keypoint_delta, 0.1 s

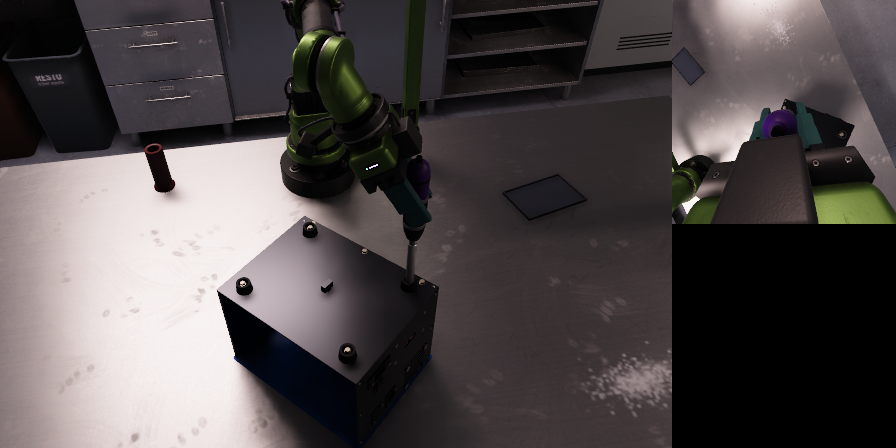R 85 485 543, 50 86 -7, -14 0 -99, 34. Camera 1587, -3 69 72, 100 4 0

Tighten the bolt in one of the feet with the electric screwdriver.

R501498500496500467505500535
